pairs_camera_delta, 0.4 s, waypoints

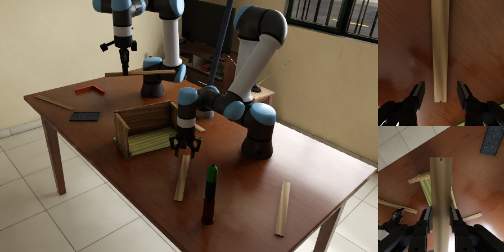R -278 -248 1438, -4 86 51, -24 -50 83, 30. L -18 120 1426, -4 87 50, -99 -9 7, 56. Camera 1638, 4 -87 -49

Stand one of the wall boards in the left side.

R: position x=+12 y=+103 z=+92 rotation rx=+0.4 ry=-12.7 rz=-6.9 grip=-9 | L: position x=+0 y=+0 z=+0 rotation rx=-0.1 ry=+0.0 rz=+0.0
